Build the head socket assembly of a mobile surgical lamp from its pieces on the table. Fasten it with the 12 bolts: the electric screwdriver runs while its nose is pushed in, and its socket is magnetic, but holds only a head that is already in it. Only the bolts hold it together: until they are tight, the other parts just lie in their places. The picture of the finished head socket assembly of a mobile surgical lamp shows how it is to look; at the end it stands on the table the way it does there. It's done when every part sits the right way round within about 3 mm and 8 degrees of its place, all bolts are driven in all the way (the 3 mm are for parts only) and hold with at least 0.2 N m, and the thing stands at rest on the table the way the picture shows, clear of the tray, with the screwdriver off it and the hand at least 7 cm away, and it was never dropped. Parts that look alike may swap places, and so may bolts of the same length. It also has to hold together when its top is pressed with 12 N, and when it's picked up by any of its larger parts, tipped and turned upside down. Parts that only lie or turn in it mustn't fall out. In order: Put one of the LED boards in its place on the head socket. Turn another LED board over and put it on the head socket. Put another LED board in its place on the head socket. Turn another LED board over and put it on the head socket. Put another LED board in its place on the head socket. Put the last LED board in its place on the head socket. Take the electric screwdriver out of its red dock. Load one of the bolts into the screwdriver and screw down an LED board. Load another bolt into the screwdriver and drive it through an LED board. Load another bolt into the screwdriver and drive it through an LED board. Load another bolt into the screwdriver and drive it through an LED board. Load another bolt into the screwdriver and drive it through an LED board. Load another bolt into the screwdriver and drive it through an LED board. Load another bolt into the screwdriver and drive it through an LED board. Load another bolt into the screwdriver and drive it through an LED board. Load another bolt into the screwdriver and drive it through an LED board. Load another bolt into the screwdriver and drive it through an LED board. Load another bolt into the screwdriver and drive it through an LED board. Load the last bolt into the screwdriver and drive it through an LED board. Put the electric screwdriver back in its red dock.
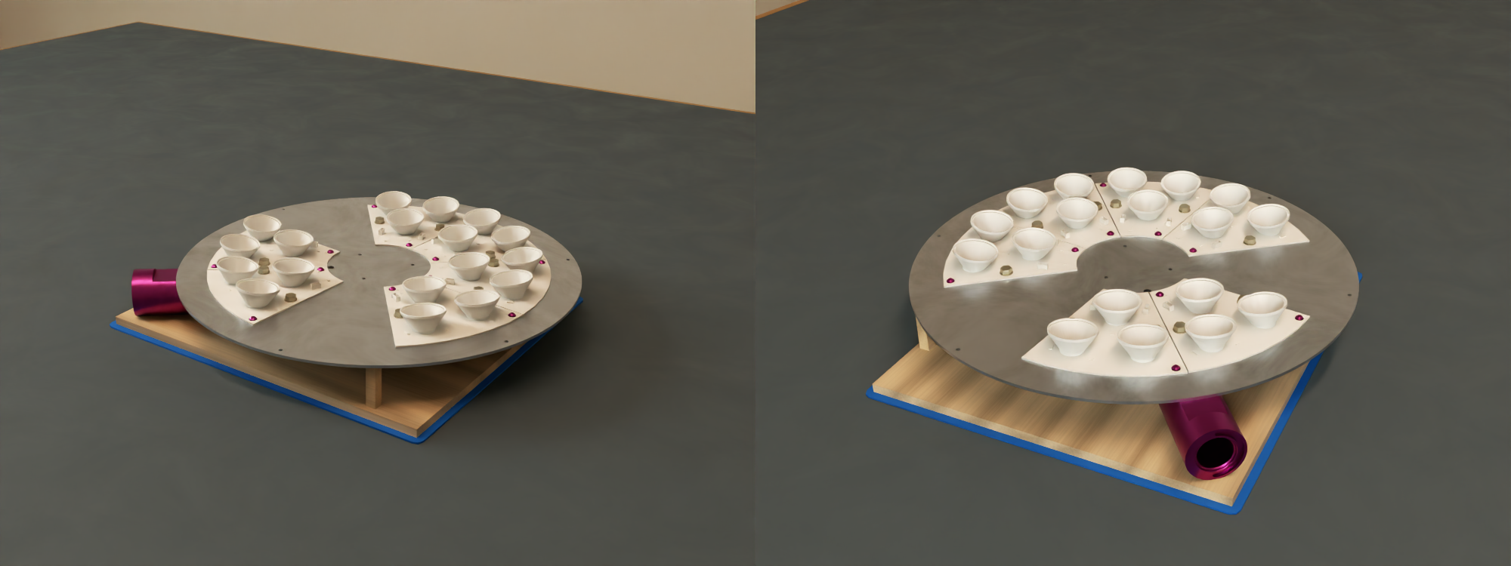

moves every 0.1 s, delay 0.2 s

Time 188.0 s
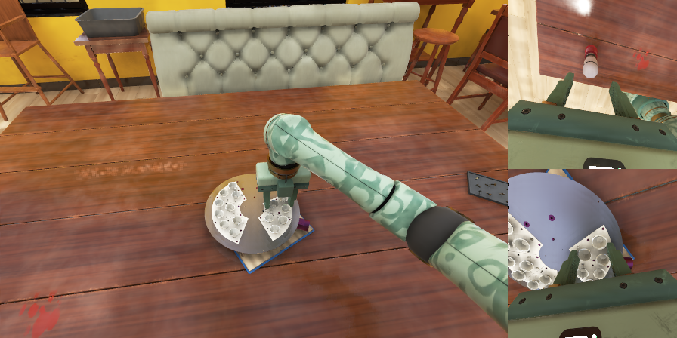C546 R517626340499600501600501507048e572585298 L349577271497600500599503513061e366530201 E492546

hold
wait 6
R500501500500500501515
R500501500500500501507
R500501500500500500500
hold
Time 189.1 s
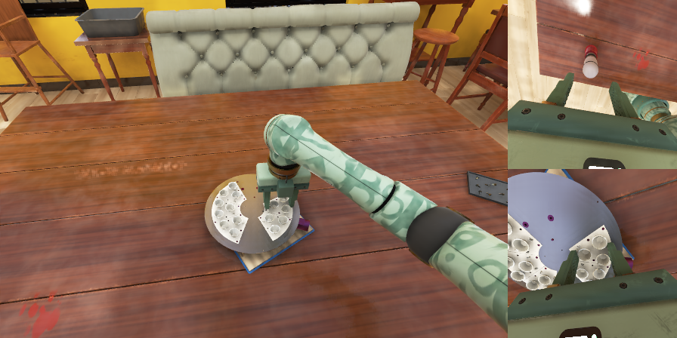C546 R517626340499600501600501507063e572586298 L349577271497600500599503513061e366530201 E492546

hold
hold
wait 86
Re503496502
Re509486508
Re514476513
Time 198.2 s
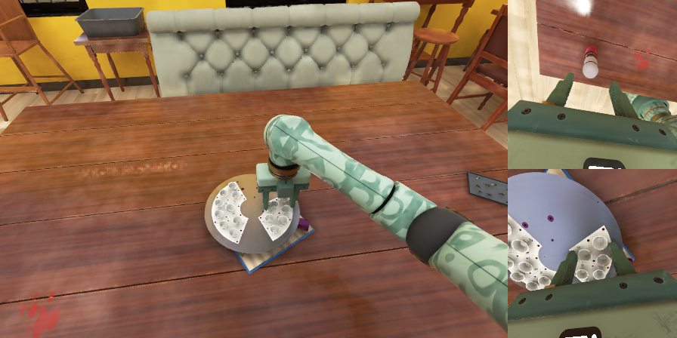C546 R517626340499600501600501507055e573585298 L349577271497600500599503513061e366530201 E492546

Re514472514
Re512471514
Re510470513
Re507469512
Re504468511
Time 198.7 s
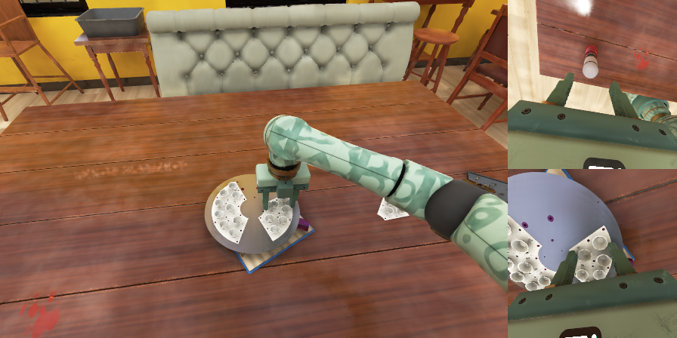C546 R516627340499600501600500507055e578574304 L349578271497600500599503513061e366530201 E492546

Re502468510
Re500469509
Re498469508
Re497478505
hold
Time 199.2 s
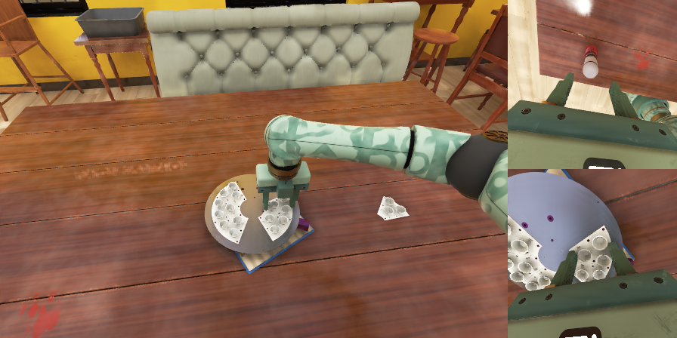C546 R517627340499600501600501507055e580557310 L349578271497600500599503513061e366530201 E492546

hold
hold
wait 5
R500498499
R501495500
R503490500500503500500
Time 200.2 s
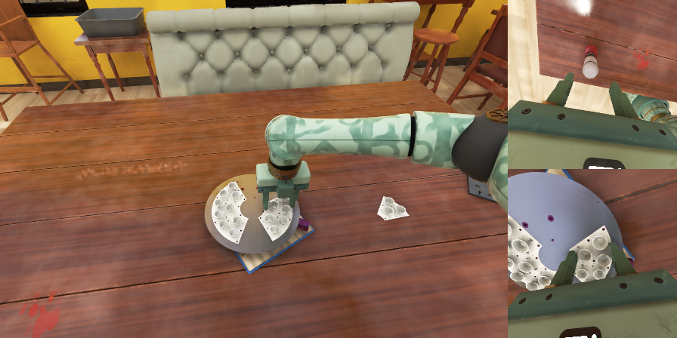C546 R517627340499600501600501507055e579552311 L349578271497600500599503513061e366530201 E492546

R508485500500509500500
R515482501500517500529
R526483501500528500500
R536487501500538500500
R544493502499544501500e533486488
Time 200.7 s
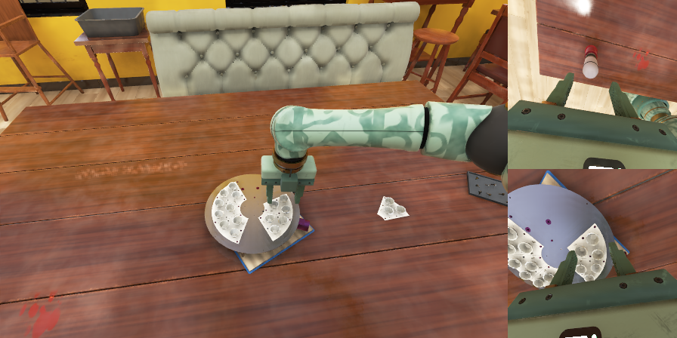C546 R520621340499600501600501493055e583548311 L349578271497600500599503513061e366530201 E492546

R549498503499548501500
R550500502499549500500
R550500502499548500500
R550499502500548500500
R550500502500549500500
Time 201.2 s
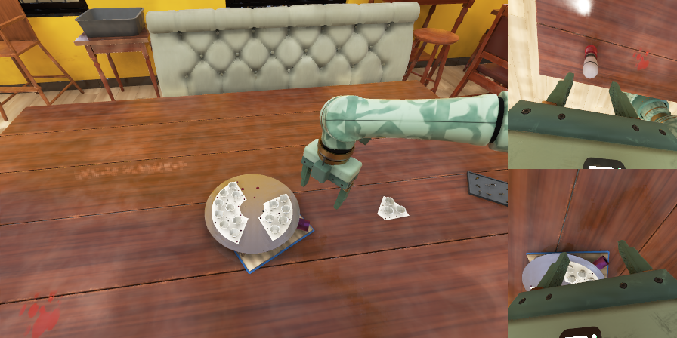C546 R542617342499600502562502422084e600541304 L349578271497600500599503513061e366530201 E492546

R549500502499549500500e523493481
R549501502499549500500
R548504502500549499500
R545507502500547499500
R539510502500542500500
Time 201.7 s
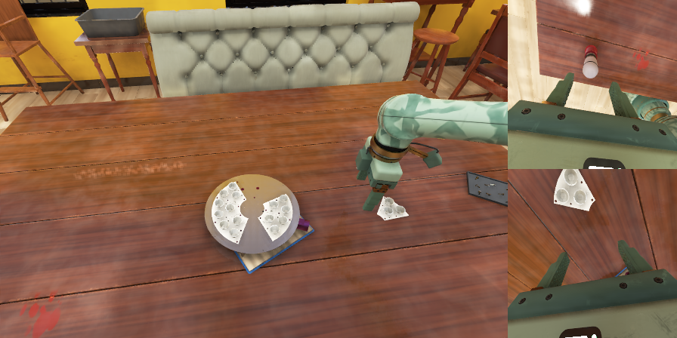C546 R568618345500600501475501403084e615539293 L349578271497600500599503513061e366530201 E492546

R530512500499534500500
R519510500500523500500
R511506501500513499500
R505503500500506499500
R501501500500501500500
